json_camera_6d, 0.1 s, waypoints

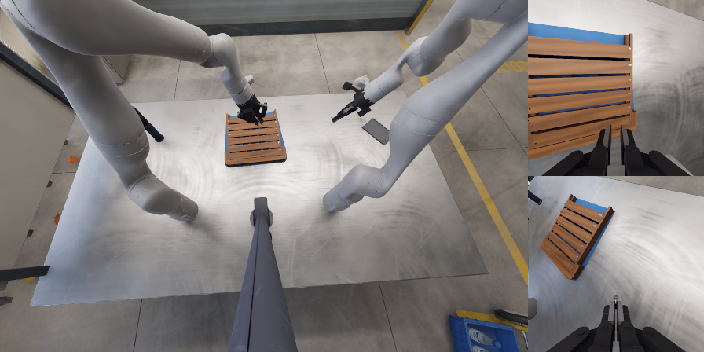R 327 -260 782, -50 33 80, 68 -42 60, 2. L -25 -238 751, 33 32 89, 94 -19 -28, 12. Camera 800, 0 -36 -93
{"right": {"position": [0.327, -0.260, 0.782], "rotation": [-0.535, -0.845, 0.007, 0.679, -0.424, 0.599], "gripper": 0.002}, "left": {"position": [-0.025, -0.238, 0.751], "rotation": [-0.082, -0.927, 0.366, 0.940, -0.194, -0.281], "gripper": 0.012}}

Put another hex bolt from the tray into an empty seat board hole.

{"right": {"position": [0.210, -0.264, 0.748], "rotation": [-0.704, -0.556, -0.442, 0.253, -0.778, 0.575], "gripper": 0.000}, "left": {"position": [0.061, -0.249, 0.689], "rotation": [-0.061, -0.930, 0.363, 0.856, -0.236, -0.460], "gripper": 0.012}}
